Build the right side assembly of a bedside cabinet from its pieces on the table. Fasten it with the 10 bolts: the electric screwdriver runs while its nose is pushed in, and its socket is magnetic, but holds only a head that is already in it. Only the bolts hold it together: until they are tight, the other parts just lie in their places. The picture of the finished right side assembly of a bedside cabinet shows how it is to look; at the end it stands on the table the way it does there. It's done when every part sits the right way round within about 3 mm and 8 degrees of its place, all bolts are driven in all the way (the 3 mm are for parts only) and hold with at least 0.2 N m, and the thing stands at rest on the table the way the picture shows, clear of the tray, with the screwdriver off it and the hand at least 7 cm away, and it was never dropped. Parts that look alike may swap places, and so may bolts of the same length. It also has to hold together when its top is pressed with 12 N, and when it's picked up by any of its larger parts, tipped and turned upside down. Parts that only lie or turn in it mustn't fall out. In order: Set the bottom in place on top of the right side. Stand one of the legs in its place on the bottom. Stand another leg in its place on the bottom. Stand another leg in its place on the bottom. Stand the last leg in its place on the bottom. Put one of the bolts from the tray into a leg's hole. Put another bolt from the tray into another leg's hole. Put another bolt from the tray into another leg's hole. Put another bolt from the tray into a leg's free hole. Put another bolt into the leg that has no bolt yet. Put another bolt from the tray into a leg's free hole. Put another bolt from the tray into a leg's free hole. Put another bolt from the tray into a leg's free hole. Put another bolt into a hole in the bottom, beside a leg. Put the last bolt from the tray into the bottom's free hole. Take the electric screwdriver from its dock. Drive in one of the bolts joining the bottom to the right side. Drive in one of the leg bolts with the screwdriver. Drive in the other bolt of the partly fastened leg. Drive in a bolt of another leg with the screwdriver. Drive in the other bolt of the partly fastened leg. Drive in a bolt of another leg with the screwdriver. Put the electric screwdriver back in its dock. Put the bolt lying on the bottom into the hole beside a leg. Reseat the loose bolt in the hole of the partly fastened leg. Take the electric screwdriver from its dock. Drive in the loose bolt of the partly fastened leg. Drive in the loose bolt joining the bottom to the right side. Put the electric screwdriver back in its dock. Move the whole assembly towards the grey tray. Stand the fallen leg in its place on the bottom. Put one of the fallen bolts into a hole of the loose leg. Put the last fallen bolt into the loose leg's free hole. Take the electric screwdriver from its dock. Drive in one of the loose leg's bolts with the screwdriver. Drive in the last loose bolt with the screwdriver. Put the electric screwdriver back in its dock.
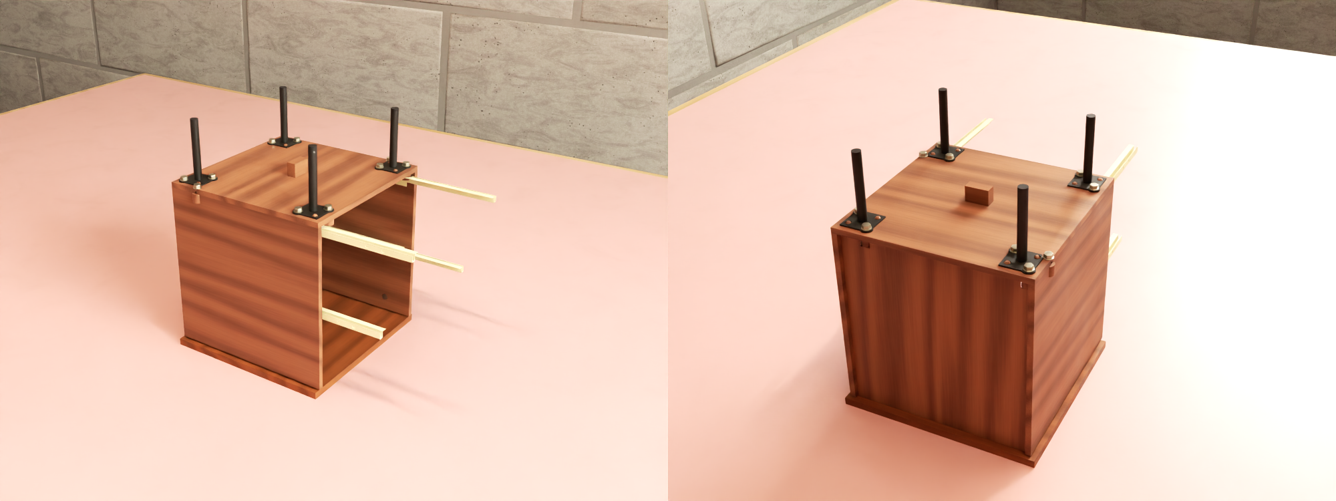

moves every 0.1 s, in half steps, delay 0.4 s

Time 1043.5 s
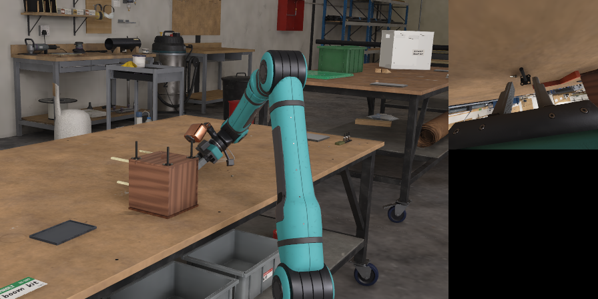C512 R472628767429562467543501409036

hold
hold
R501498498
hold
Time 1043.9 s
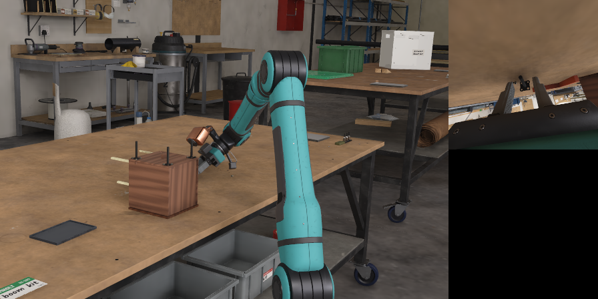C512 R474631767429562467542500409036

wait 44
R501498498500500500464
hold
hold
hold
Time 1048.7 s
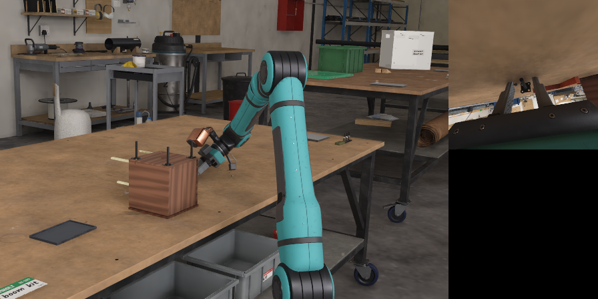C512 R474632767429562467542500409036

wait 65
R499496498502500499500
R499474498506500492500
R498448494512500484500
R495416474522498475500
R493400450534494472500
